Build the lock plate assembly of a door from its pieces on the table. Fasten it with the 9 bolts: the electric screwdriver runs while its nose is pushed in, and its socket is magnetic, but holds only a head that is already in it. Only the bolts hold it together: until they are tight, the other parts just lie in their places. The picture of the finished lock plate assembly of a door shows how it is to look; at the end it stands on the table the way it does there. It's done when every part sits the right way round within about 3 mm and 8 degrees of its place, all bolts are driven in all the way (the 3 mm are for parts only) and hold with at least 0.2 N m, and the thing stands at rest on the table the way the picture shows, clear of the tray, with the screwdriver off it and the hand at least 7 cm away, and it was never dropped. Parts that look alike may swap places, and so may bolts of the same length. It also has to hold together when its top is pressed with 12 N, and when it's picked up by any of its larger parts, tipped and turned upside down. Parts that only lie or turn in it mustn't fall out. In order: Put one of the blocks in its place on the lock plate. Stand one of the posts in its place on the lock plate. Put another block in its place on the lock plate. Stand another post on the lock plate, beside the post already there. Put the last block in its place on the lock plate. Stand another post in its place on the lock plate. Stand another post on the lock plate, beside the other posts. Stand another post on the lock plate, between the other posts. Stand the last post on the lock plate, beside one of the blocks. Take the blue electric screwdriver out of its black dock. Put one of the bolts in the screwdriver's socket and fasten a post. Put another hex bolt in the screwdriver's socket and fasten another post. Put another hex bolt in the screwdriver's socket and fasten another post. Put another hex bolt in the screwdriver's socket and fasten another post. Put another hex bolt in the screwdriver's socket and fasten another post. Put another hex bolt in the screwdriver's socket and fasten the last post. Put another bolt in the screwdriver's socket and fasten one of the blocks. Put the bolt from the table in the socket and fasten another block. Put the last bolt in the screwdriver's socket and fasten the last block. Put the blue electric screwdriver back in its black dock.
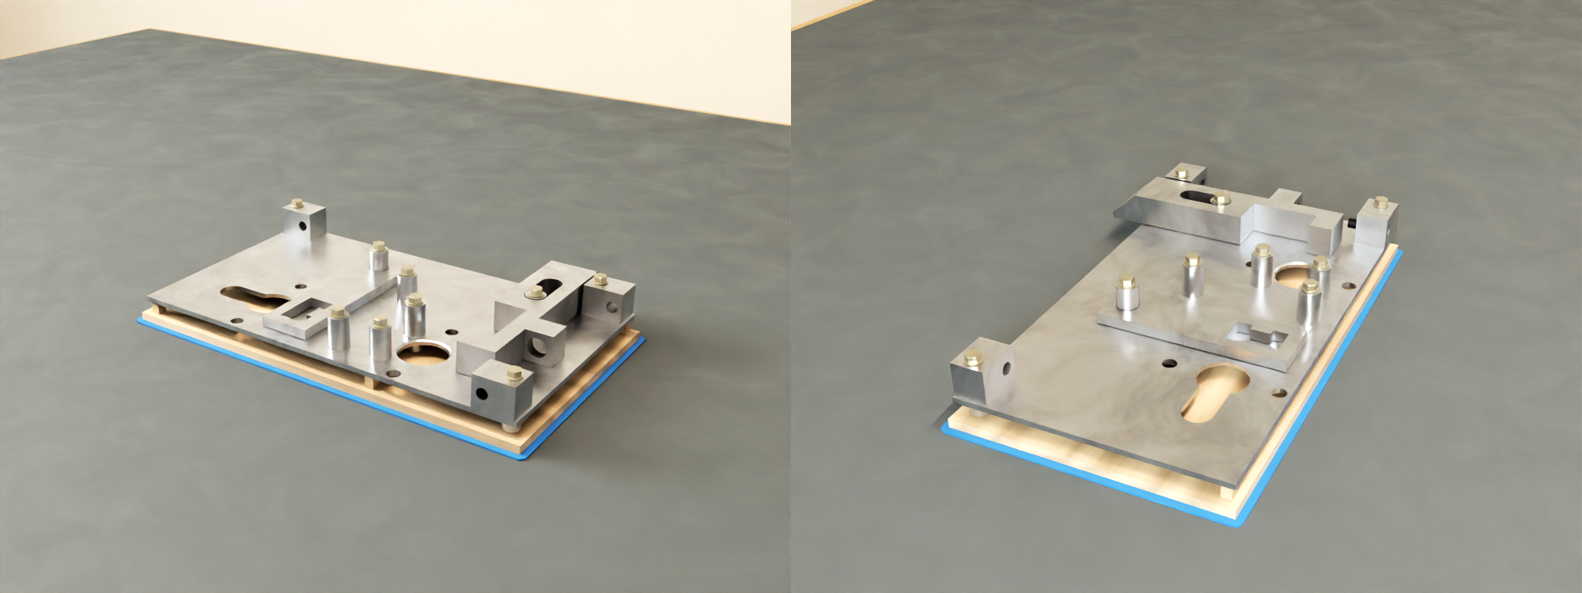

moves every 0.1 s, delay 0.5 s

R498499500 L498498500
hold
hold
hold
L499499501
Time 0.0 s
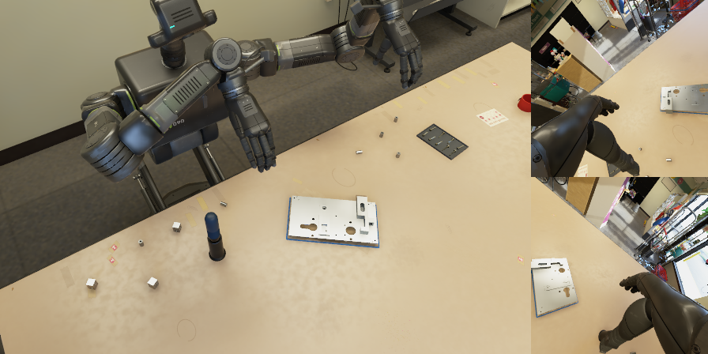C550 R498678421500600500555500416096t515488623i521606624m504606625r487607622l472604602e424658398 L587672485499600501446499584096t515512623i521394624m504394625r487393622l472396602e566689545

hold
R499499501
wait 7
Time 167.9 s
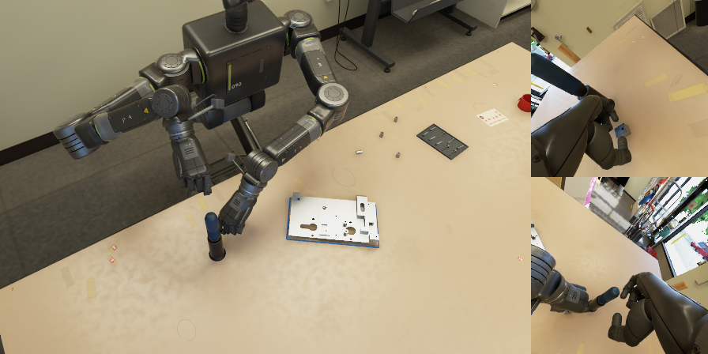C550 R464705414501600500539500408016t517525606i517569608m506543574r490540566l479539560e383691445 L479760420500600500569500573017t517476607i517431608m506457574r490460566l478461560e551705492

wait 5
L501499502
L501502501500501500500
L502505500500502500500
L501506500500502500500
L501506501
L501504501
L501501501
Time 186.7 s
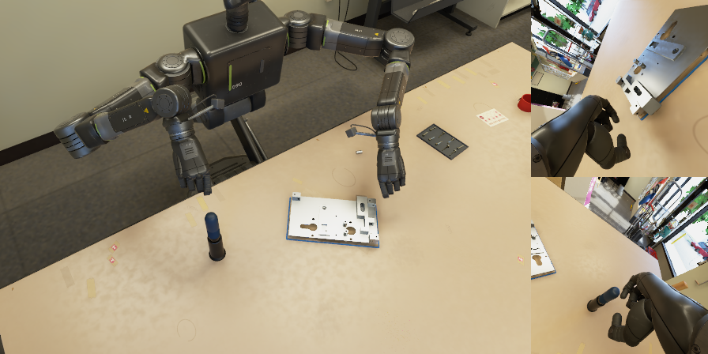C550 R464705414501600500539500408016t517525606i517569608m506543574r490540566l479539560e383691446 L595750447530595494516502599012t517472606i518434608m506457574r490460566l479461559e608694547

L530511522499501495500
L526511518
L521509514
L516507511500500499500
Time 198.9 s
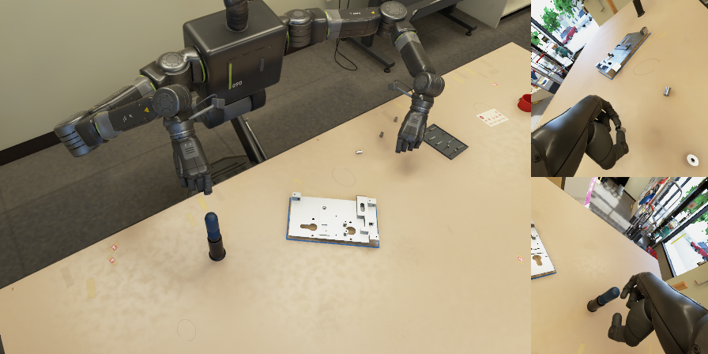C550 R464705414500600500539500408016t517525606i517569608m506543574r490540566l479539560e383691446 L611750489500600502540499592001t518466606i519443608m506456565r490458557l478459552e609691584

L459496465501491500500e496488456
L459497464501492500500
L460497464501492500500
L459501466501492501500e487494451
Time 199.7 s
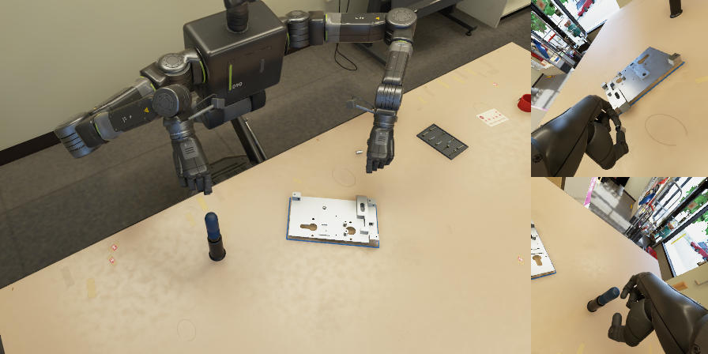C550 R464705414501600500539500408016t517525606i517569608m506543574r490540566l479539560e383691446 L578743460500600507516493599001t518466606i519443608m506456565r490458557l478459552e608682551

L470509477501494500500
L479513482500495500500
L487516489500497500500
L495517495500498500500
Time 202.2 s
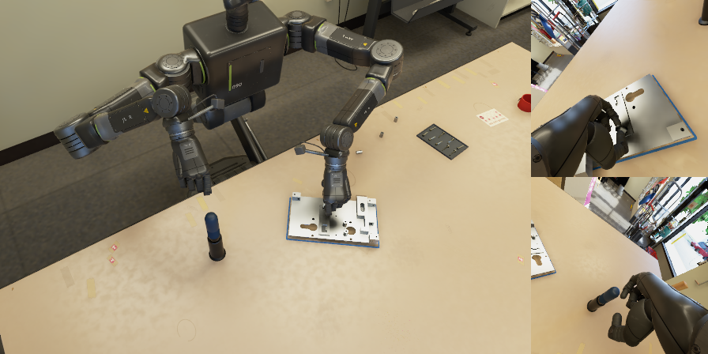C550 R464705414501600500539500408016t517525606i517569608m506543574r490540566l479539560e383692445 L548756435498600509495491599001t518466606i519443608m506456565r490458557l478459552e592686518

L500499500
L500500501498500500500
L500500501494500500500
L501501502492500500500
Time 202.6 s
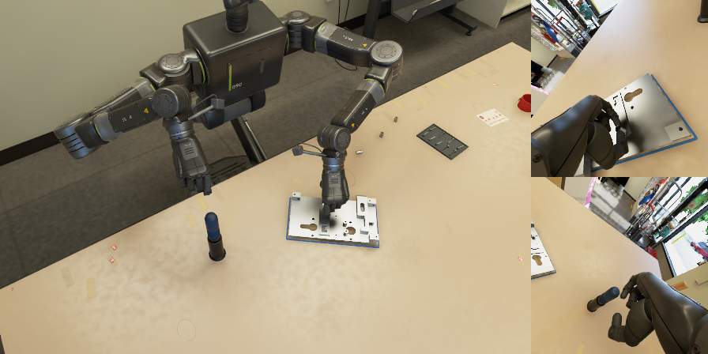C550 R464705414501600500539500408016t517525606i517569608m506543574r490540566l479539560e383691445 L547757435500600508495492600001t518466606i519443608m506456565r490458557l478459552e592686517

L501501503492500499500
L500501503494500499500
hold
hold
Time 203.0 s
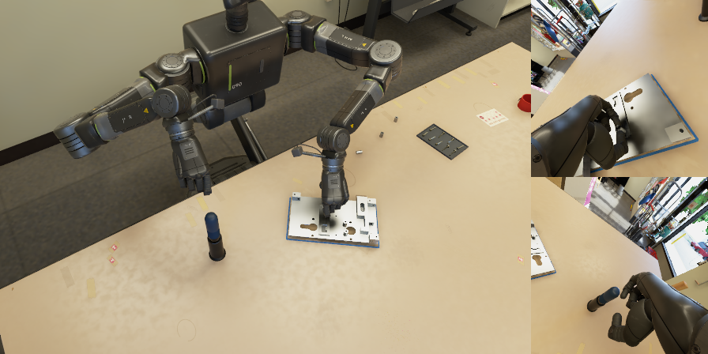C550 R464705414501600500539500408016t517525606i517569608m506543574r490540566l479539560e383691446 L547757435500600507495493600001t518466606i519443608m506456565r490458557l478459552e592686517

hold
hold
hold
hold
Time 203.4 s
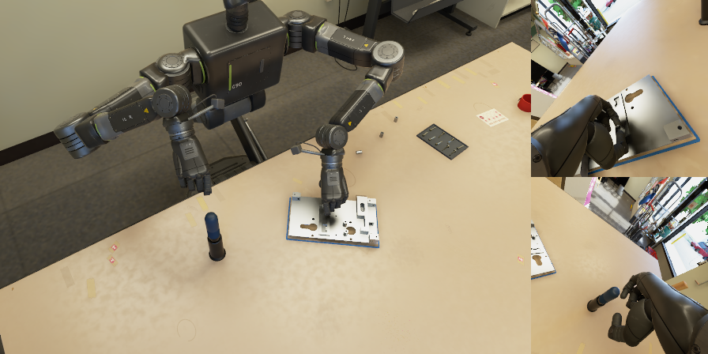C550 R464705414501600500539500408016t517525606i517569608m506543574r490540566l479539560e383691446 L547758435501600496495504600001t518466606i519443608m506456565r490458557l478459552e594689520

hold
hold
hold
hold
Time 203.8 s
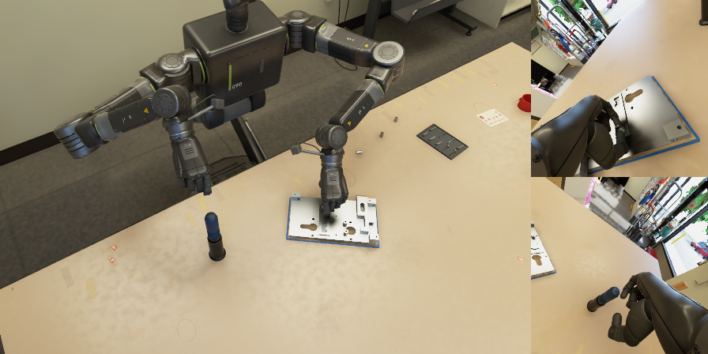C550 R464705414501600500539500408016t517525606i517569608m506543574r490540566l479539560e383691446 L547758435501600496495504600001t518466606i519443608m506456565r490458557l478459552e594689520

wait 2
Lt500497498
Lt500498499i500502499
Lt500501500i500501500
Li500499500
Lt500502500i500498500
Lt500502500i500497499
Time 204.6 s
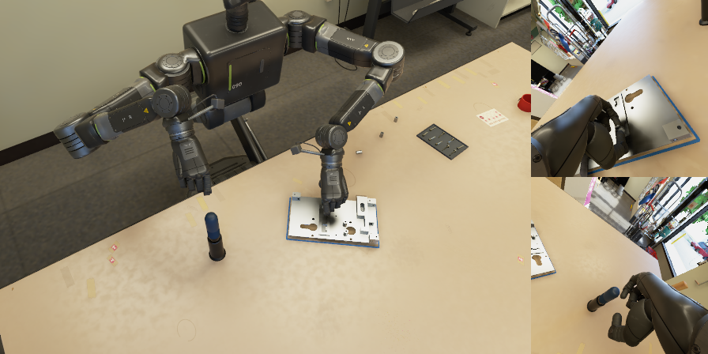C550 R464705414501600500539500408016t517525606i517569608m506543574r490540566l479539560e383691446 L547758435501600496495504600001t518466606i519443608m506456565r490458557l478459552e594689520

Lt500503500i500497500
Lt500504500i499494500m500501504r500501502l500501502
Lt500502500m500500506r500501504l500501504
Lt500501500m500500506l500501503
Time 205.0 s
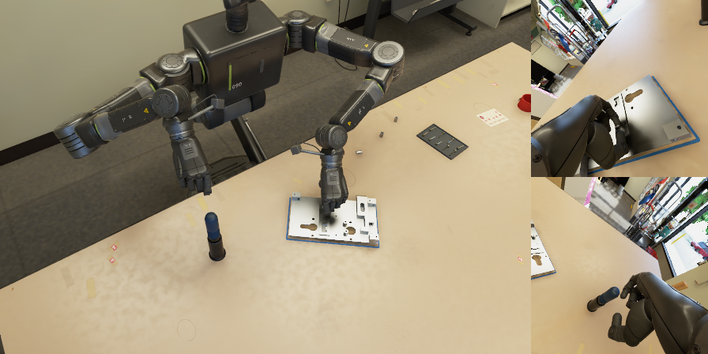C550 R464705414501600500539500408016t517525606i517569608m506543574r490540566l479539560e383691446 L547758435501600496495504600003t518467606i519442608m506456565r490458557l478459552e594689520

Lm500500505
Lm500500504r500500502l500500502
Lr500500502
Lr500500502
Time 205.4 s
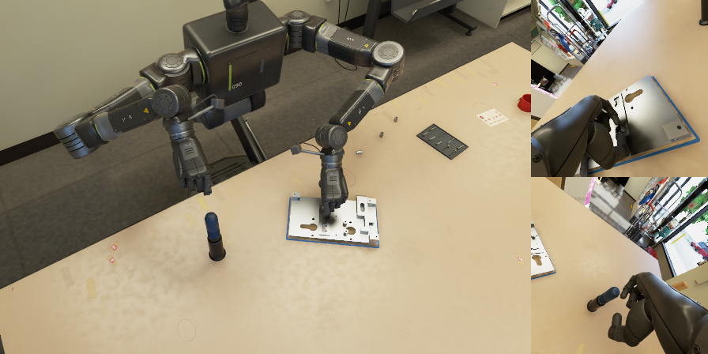C550 R464705414501600500539500408016t517525606i517569608m506543574r490540566l479539560e383691446 L547758435501600496495504600008t518470606i518438608m506456566r490458558l478459553e594689520

Lr500500502l501500502
Lr500500502
hold
Lr500501501l500501501
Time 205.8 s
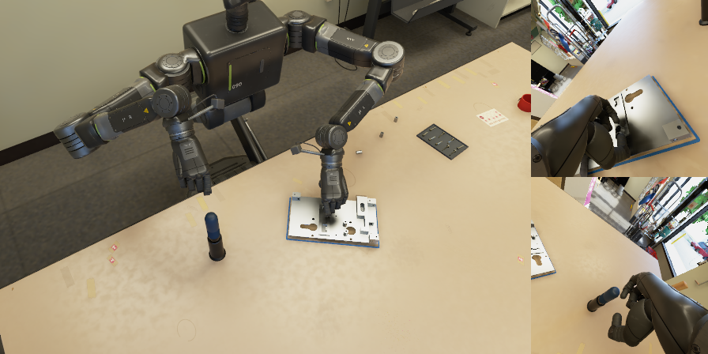C550 R464705414501600500539500408016t517525606i517569608m506543574r490540566l479539560e383691446 L547758435501600496495504600010t518471606i518435608m506456573r490459562l478460556e594689520

Lr500501501
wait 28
L500495501t500501500i500499500
L499487502
L500481503499500498500t500501500i500499500
L504480504500499493500e498482499
L510483507501499488500
L515488513503499484500
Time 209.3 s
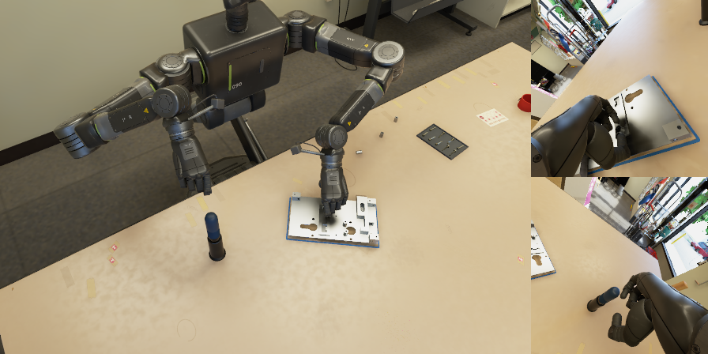C550 R464705414501600500539500408016t517525606i517569608m506543574r490540566l479539560e383691446 L547758435501600496495504600011t518471606i518435608m506456574r490460566l478461559e594689520

L522494519503499482500
L528497523503499482500e502486507
L533501527503499482500
L536504531502500482500
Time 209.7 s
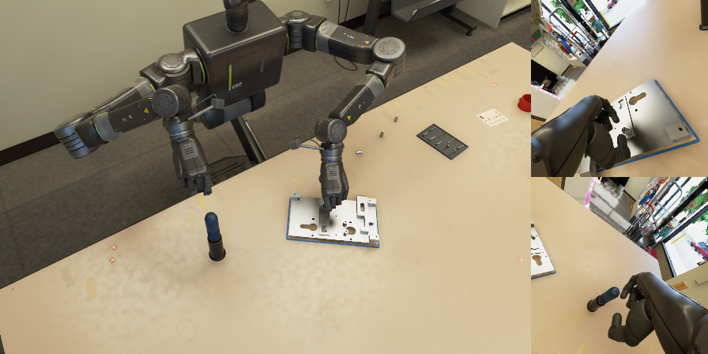C550 R464705414501600500539500408016t517525606i517569608m506543574r490540566l479539560e383691446 L548752436506600496495505600012t518472606i518434608m506456574r490460566l478461559e594684521

L537507534502500483500e511495518
L538507535502500486500
L539508535502499488500
L541509534502499491500e515502530
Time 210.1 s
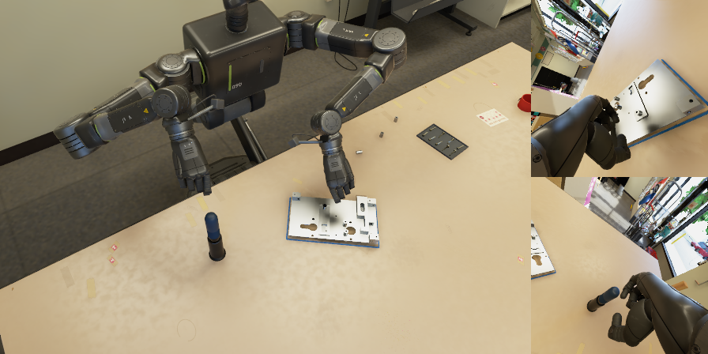C550 R464705414501600500539500408016t517525606i517569608m506543574r490540566l479539560e383691446 L559749444533595500494502600012t518472606i518434608m506456574r490460566l478461559e595676523

L539510533502500493500e517511536
L534510530501500495500
L530510528500500497500e515522539
L526509524500500498500
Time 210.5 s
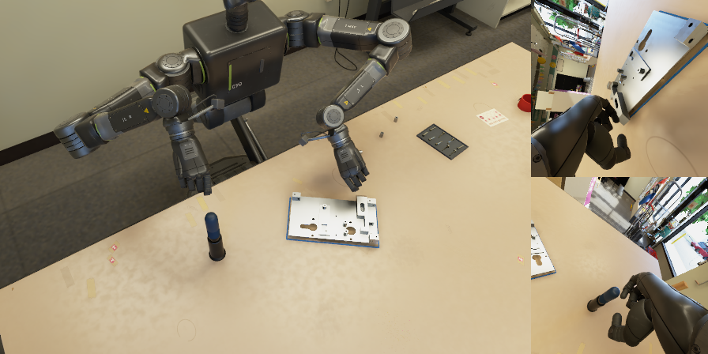C550 R464705414501600500539500408016t517525606i517569608m506543574r490540566l479539560e383691446 L576752458553585502494501600012t518472606i518434608m506456574r490460566l478461559e601676533

L522508520
L518505515500500499500
L512505511
L506503506
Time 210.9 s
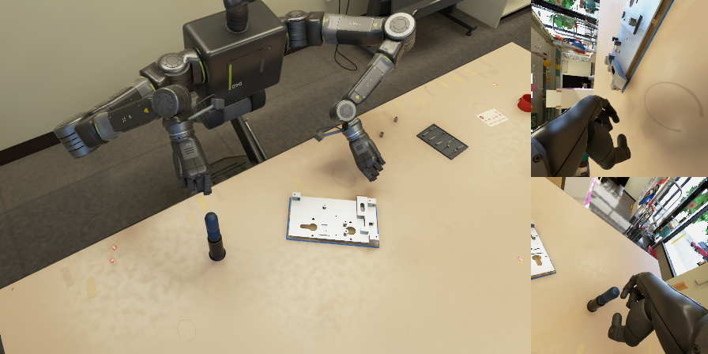C550 R464705414501600500539500408016t517525606i517569608m506543574r490540566l479539560e383691446 L590755470560580504494500600012t518472606i518434608m506456574r490460566l478461559e606679545

hold
hold
hold
hold
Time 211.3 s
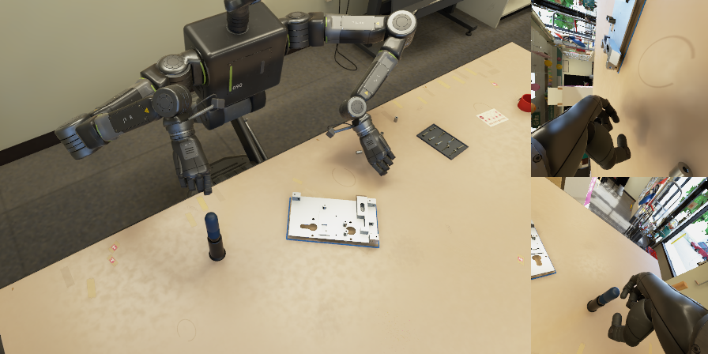C550 R464705414501600500539499408016t517525606i517569608m506543574r490540566l479539560e383692445 L600759478562578504494500600012t518472606i518434608m506456574r490460566l478461559e610685558

hold
hold
hold
hold
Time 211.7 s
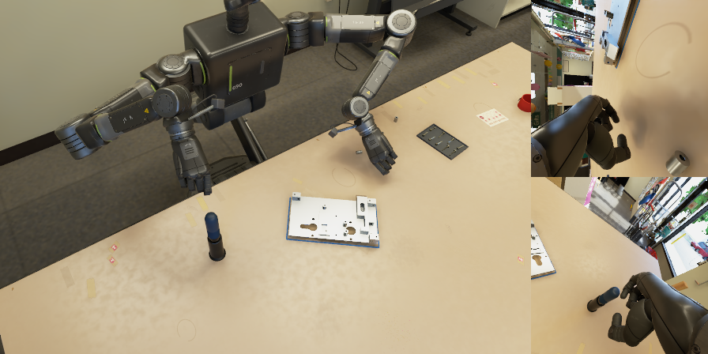C550 R464705414500600500539500408016t517525606i517569608m506543574r490540566l479539560e383692445 L601760479562578504494499600012t518472606i518434608m506456574r490460566l478461559e610685560

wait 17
L500494501500498500500
L499487503500493500500
L498482503500488500500
L498481503500484500500
L498485503500481500500
L498490503500480500500
L498494503500480500500
L498496503500480499500
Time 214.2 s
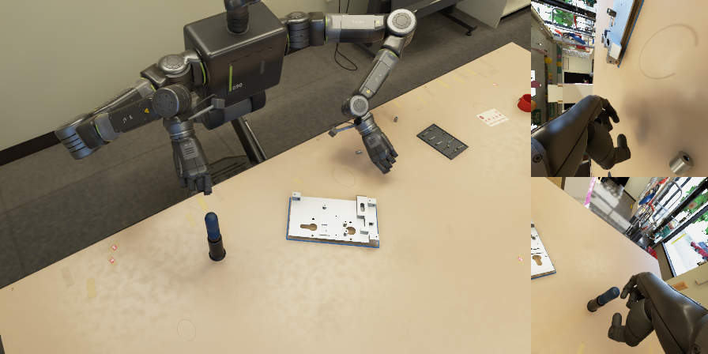C550 R464705414500600500539500408016t517525606i517569608m506543574r490540566l479539560e383692445 L601757480562578508487499599012t518472606i518434608m506456574r490460566l478461559e610684558

L498500503501482499500e493500478
L497504504501486500500
L498505504500491500500
L499505503500495500500
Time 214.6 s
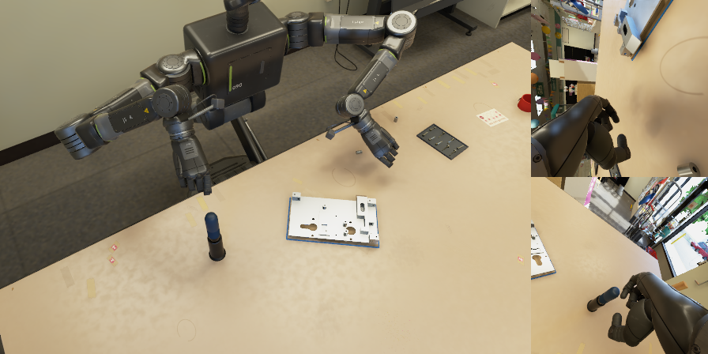C550 R464705414500600500539500408016t517525606i517569608m506543574r490540566l479539560e383692445 L600752481558579522465499594012t518472606i518434608m506456574r490460566l478461559e608683552

hold
hold
hold
hold
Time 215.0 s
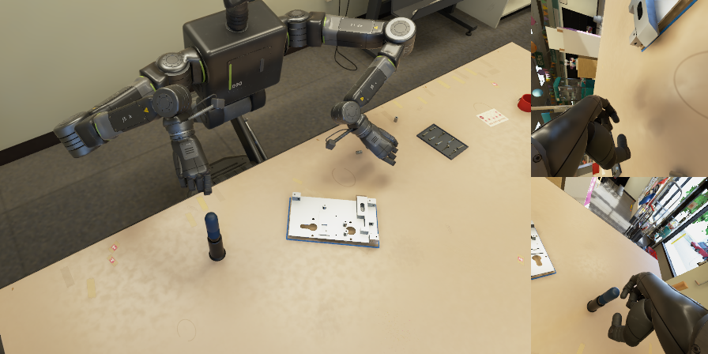C550 R464705414501600500539499408016t517525606i517569608m506543574r490540566l479539560e383691446 L599752483550578537441499581012t518472606i518434608m506456574r490460566l478461559e606684542

hold
hold
hold
hold
hold
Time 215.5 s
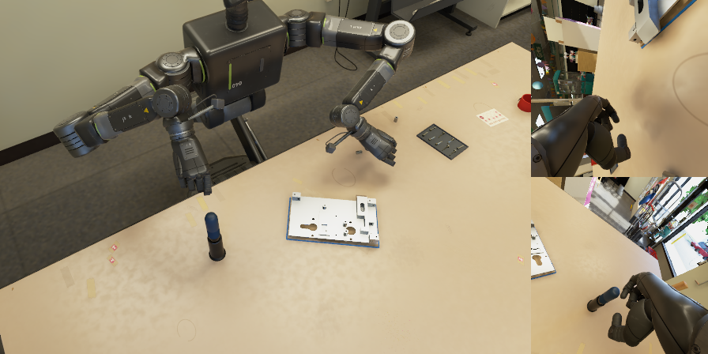C550 R464705414501600500539500408016t517525606i517569608m506543574r490540566l479539560e383691446 L599753483549578539439499579012t518472606i518434608m506456574r490460566l478461559e605684542

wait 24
L499499502500502500500
L497499504500506500500
L495499506500510499500
L493500507501514498500
L493500507501517498500
L494500506501518499500e505495517
L495501505501518499500
L495502505500518498500
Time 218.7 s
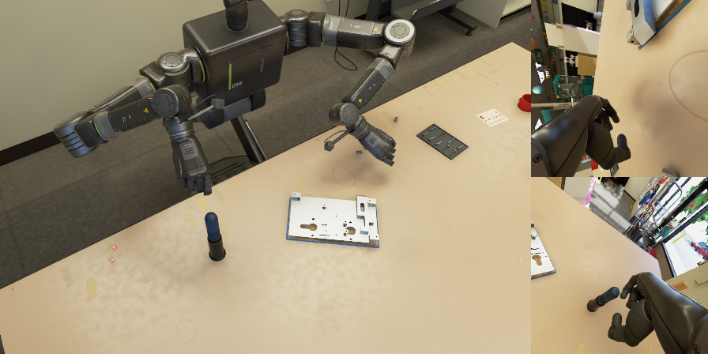C550 R464705414501600500539500408016t517525606i517569608m506543574r490540566l479539560e383691446 L598753484552578535445500584012t518472606i518434608m506456574r490460566l478461559e606684544

L495501505500518498500
L494503506500518499500
L493504506500518499500e505512528
L493505507500517498500e504518530
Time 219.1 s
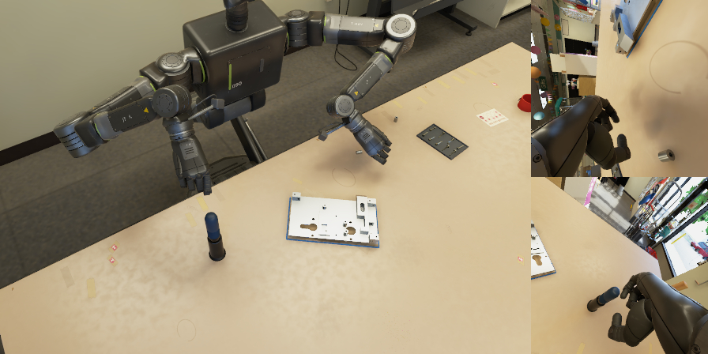C550 R464705414501600500539500408016t517525606i517569608m506543574r490540566l479539560e383691446 L596753486561576523465499594012t518472606i518434608m506456574r490460566l478461559e608683549

L493507507500515498500
L492507508499511499500e501511519
L492509508500507500500
L495505505500504500500
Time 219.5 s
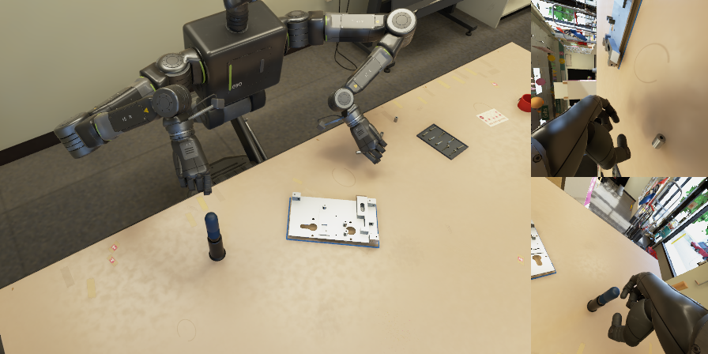C550 R464705414501600500539500408016t517525606i517569608m506543574r490540566l479539560e383692445 L593755487567574505494499600012t518472606i518434608m506456574r490460566l478461559e610685561

hold
hold
hold
hold
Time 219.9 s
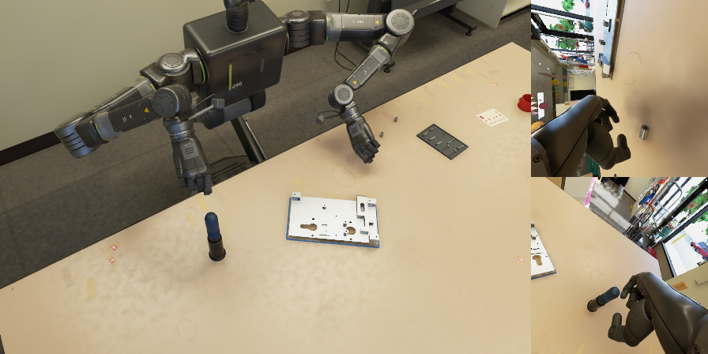C550 R464705414500600500539500408016t517525606i517569608m506543574r490540566l479539560e383692445 L590758490568573493511499599012t518472606i518434608m506456574r490460566l478461559e611690569

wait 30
L500498501
L501491502500499500500
L502482503500498501500
L502472503500497503500
L503465504500496504500
L504458504500495504500e497479515
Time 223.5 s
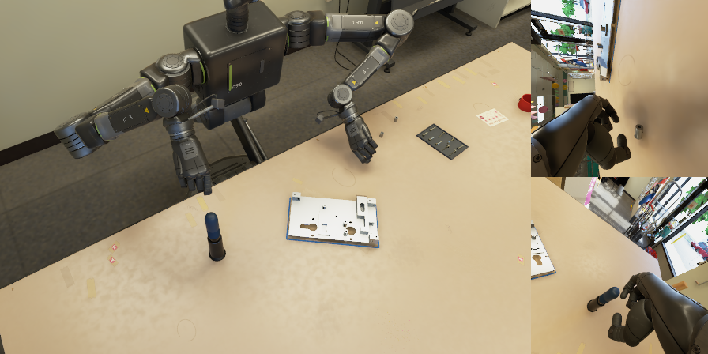C550 R464705414500600500539500408016t517525606i517569608m506543574r490540566l479539560e383692445 L590759490568573492512499599012t518472606i518434608m506456574r490460566l478461559e611691569

Re500500500 L506452504500493505500
L506448505500491507500e496477514
Re502504498 L506451507501490510500
L508449505499487511500e495479511
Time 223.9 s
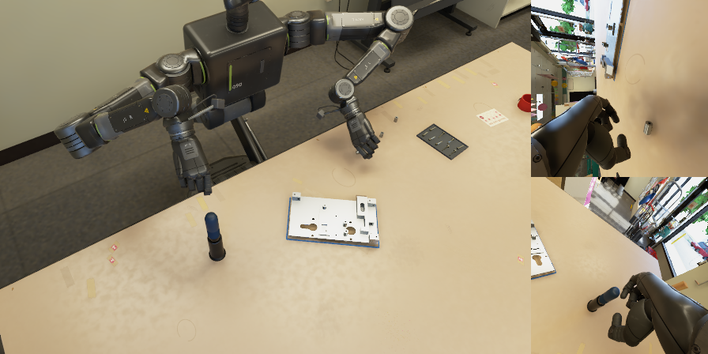C550 R464705414500600500539500408016t517525606i517569608m506543574r490540566l479539560e383692445 L590750491566575494509499600012t518472606i518434608m506456574r490460566l478461559e610686574

Re502504498 L507459507500486512500
L507463506498485512500
L505474507498486512500
L506476506497486512500e497491505
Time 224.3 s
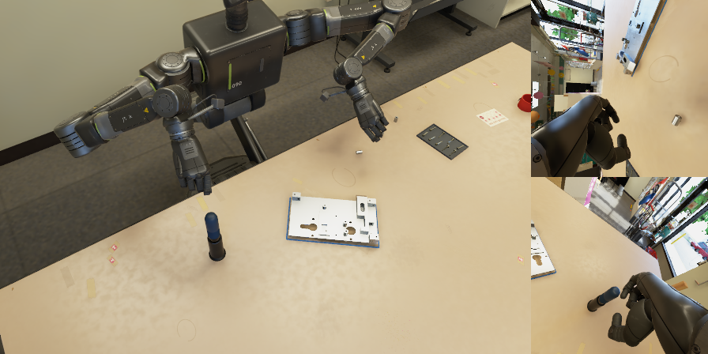C550 R464705414500600500539500408016t517525606i517569608m506543574r490540566l479539560e383691446 L592731493560580501499500600012t518472606i518434608m506456574r490460566l478461559e609677581

L506481506497486512500
L506485506496485511500
L506489506495485511500
L507491506494485511500
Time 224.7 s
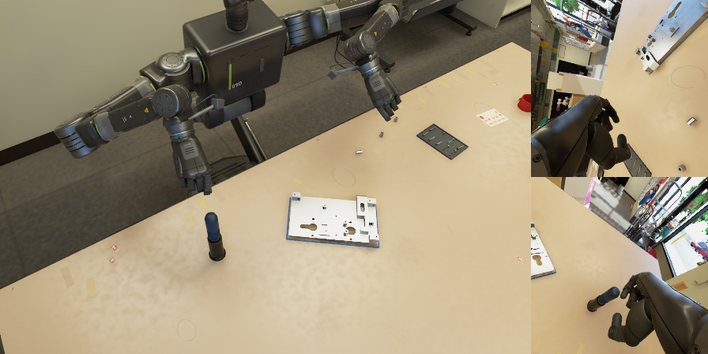C550 R464706414500600500539500408016t517525606i517569608m506543574r490540566l479539560e383692445 L594716495545589509481499598012t518472606i518434608m506456574r490460566l478461559e608674583

L507493506494486511500
L508494508493486510500
L509495509493487509500
L512497511494488508500
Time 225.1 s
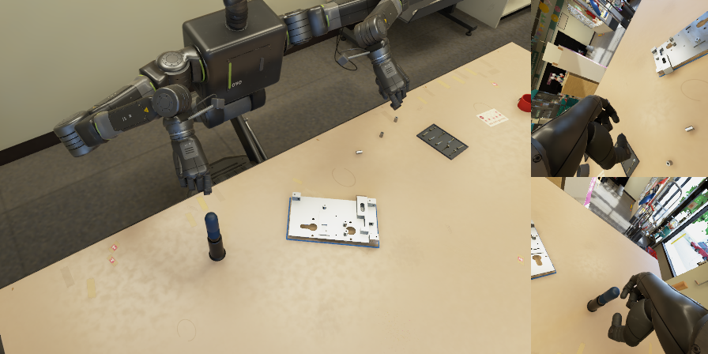C550 R464705414500600500539500408016t517525606i517569608m506543574r490540566l479539560e383691446 L597708498525596512459499591012t518472606i518434608m506456574r490460566l478461559e607672586

L513498512495491506500
L509499509497495503500
L503499504499498501500
hold
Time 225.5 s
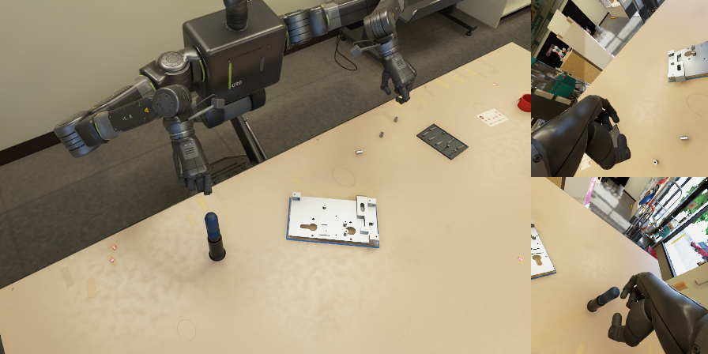C550 R464705414500600500539500408016t517525606i517569608m506543574r490540566l479539560e383691446 L599705500508600506441500581012t518472606i518434608m506456574r490460566l478461559e606675591

hold
hold
hold
B499505500
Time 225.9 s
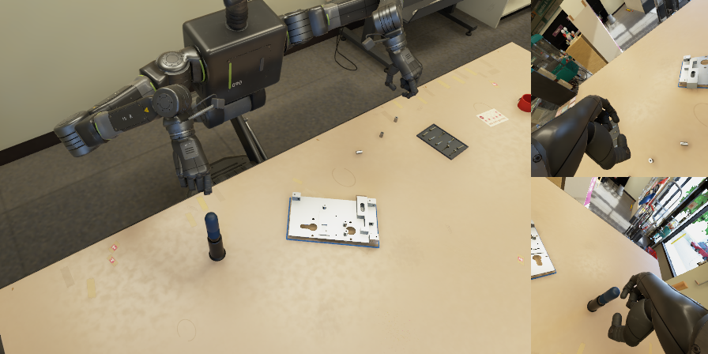C550 R464705414500600500539499408016t517525606i517569608m506543574r490540566l479539560e383691446 L603705504500600500432500574012t518472606i518434608m506456574r490460566l478461559e605678596

B497515500
B494528500
B491540500
B489549500
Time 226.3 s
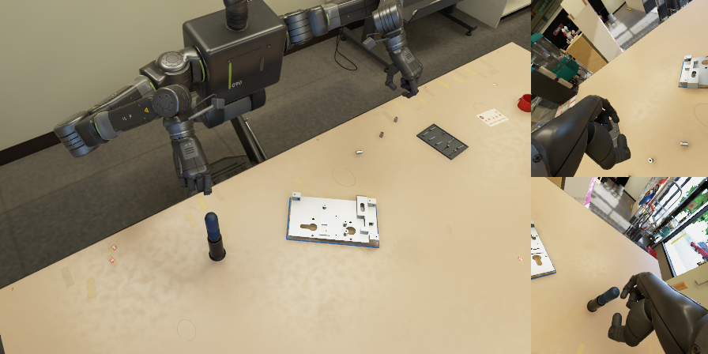C550 R464705414500600500539500408016t517525606i517569608m506543574r490540566l479539560e383691446 L603705503500600500432499573012t518472606i518434608m506456574r490460566l478461559e605678596

B488556499
B487561499
B486564499
B487562500
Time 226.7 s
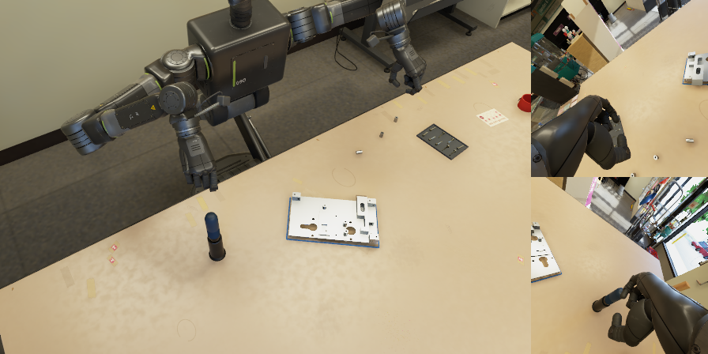C550 R471706421501600500539500408016t517525606i517569608m506543574r490540566l479539560e391691453 L610705511500600501432499573012t518472606i518434608m506456574r490460566l478461559e613678604

B488559500
B489553500
B490544499
B492533500
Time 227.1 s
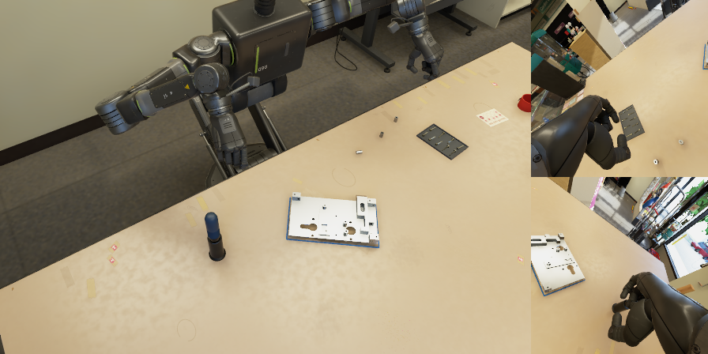C550 R490705440501600500539500408016t517525606i517569608m506543574r490540566l479539560e409691472 L629705529500600501432499574012t518472606i518434608m506456574r490460566l478461559e631678621

B495522500
hold
hold
hold
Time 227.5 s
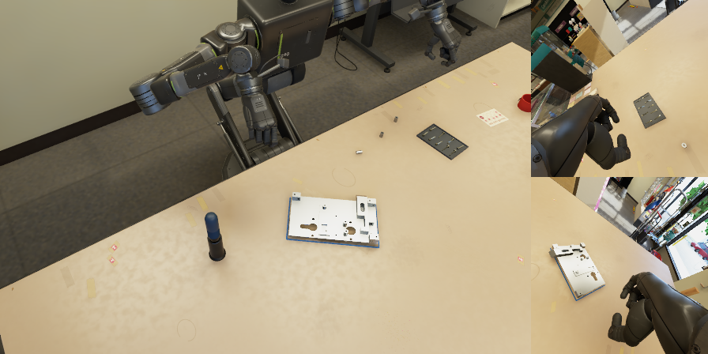C550 R507705457500600499539499408016t517525606i517569608m506543574r490540566l479539560e425691488 L646705546499600500432499574012t518472606i518434608m506456574r490460566l478461559e648678638

hold
hold
hold
hold
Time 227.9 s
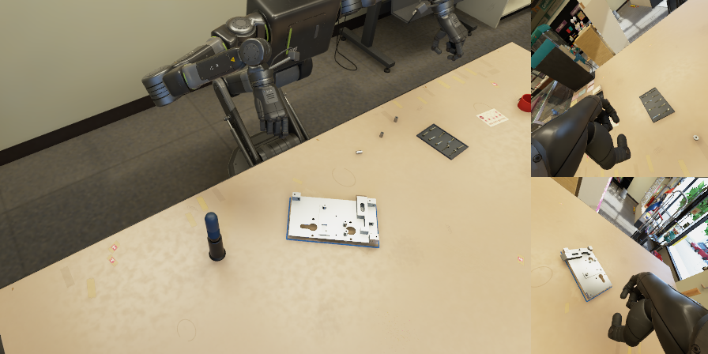C550 R510705461500600500539499408016t517525606i517569608m506543574r490540566l479539560e428691493 L649705550500600500432500574012t518472606i518434608m506456574r490460566l478461559e652677641

hold
hold
hold
hold
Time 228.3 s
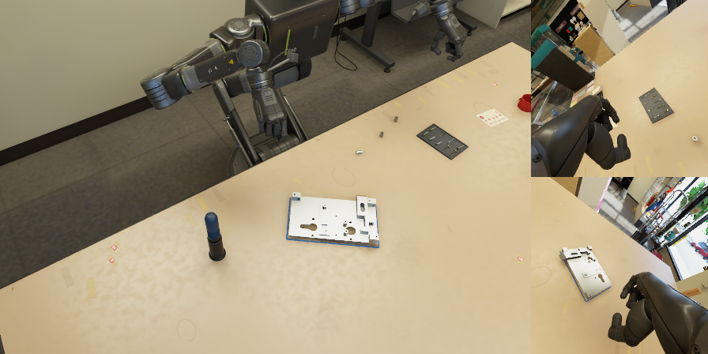C550 R510705461500600500539499408016t517525606i517569608m506543574r490540566l479539560e429691492 L649705549500600500432499574012t518472606i518434608m506456574r490460566l478461559e652678642

R500499501t500502500i500498500
R506499504t500503499i500497499
R515499508t501508498i501492497m500500498r500501498l500500498
R524499512500501499500t501512496i502489495m500500497r500500497l501500497
R531500516501502498500m500500497r500500497
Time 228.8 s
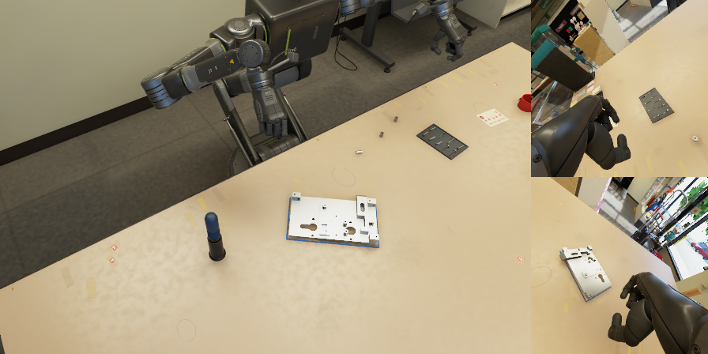C550 R510705461500600500539500408016t517525606i517569608m506543574r490540566l479539560e429691492 L649705549500600501432499574012t518472606i518434608m506456574r490460566l478461559e652678642

R538501521501502498500t500495502i499505503m500500502r500500502l500500502
R543502524501502498500m500500502r500500502l500500502e544497477
R548503524501502498500m500500502r500500502e545487480
R549506523501502497500m500501501r500500501l500500501e544479484
